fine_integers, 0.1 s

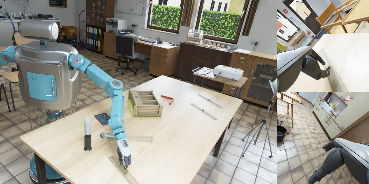R 400 -431 217, 0 0 -100, 100 0 0, 96, tips 15 -12 123, 21 106 124, 4 106 125. L 523 648 52, 4 4 -100, -73 -68 -6, 11, tips 15 -28 125, 15 -66 125, 6 -44 74. Base. Camera 1343 749 841, -91 -7 -40, -12 99 10
40041,-43066,21736,22176,22214,53,9600,1513,-1199,12309,2118,10569,12423,407,10625,12529,52259,64810,5189,-28354,12236,-389,1141,1533,-2843,12458,1515,-6556,12517,611,-4413,7384,0,0,0

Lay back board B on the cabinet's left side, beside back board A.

40050,-43061,21732,22162,22239,42,9600,1501,-1190,12311,2123,10560,12426,403,10614,12531,52538,65157,4789,-28358,12245,-395,1184,1548,-2851,12459,1506,-6569,12515,603,-4411,7393,-16,13,1
